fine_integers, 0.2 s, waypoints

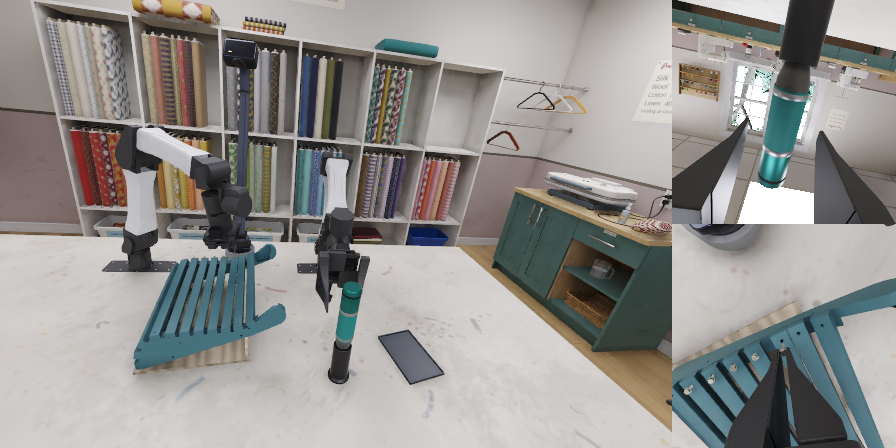R 166 4 133, -13 15 -98, 16 98 12, 6. L 465 274 145, 98 -6 -16, 6 100 -1, 62. Camera 990 135 556, -91 18 -37, 15 98 11
16556,405,13259,-2298,-29872,-2044,570,46488,27431,14454,453,17354,-477,6207

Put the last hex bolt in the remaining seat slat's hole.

16596,468,12333,-2332,-29749,-1619,0,46489,27435,14454,438,17347,-482,6207
